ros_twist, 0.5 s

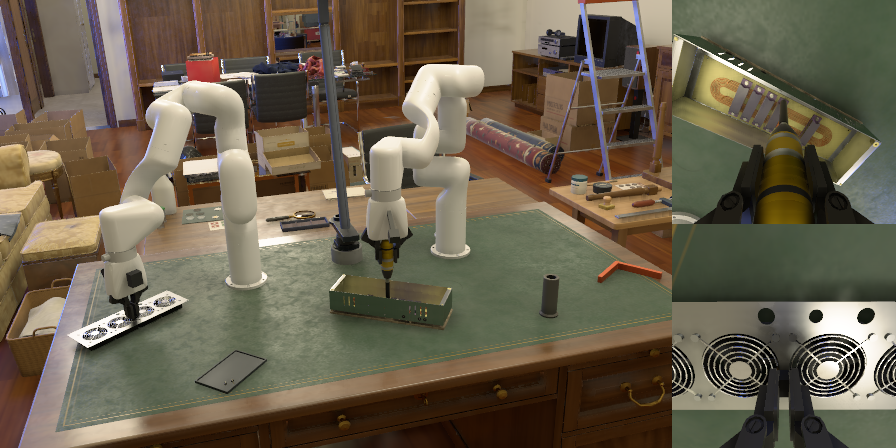R 231 -652 52, 0 0 -100, -58 81 0, 7. L 400 10 184, 1 -1 -100, -12 -99 1, 32. Camera 1867 -446 856, -91 20 -36, 24 97 -5

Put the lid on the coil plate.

right_twist: {linear: {x: 0.000, y: 0.000, z: 0.000}, angular: {x: 0.00, y: 0.00, z: 0.00}}
right_gripper: {position: 0.000}
left_twist: {linear: {x: -0.001, y: 0.001, z: -0.010}, angular: {x: 0.00, y: 0.00, z: 0.00}}
left_gripper: {position: 0.000}
